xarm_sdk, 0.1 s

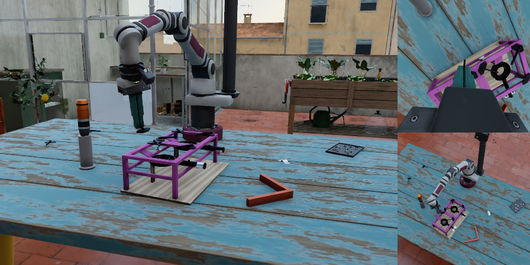R 478 -69 158, -21 -1 -98, -75 65 15, 2. Camera 1343 339 364, -94 -25 -24, -26 97 1
arm.set_servo_cartesian([477.5, -68.6, 157.5, 171.1, -8.5, -129.5])
arm.set_gripper_position(23)

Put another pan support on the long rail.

arm.set_servo_cartesian([513.7, -30.5, 160.7, 181.5, -7.2, -137.9])
arm.set_gripper_position(0)
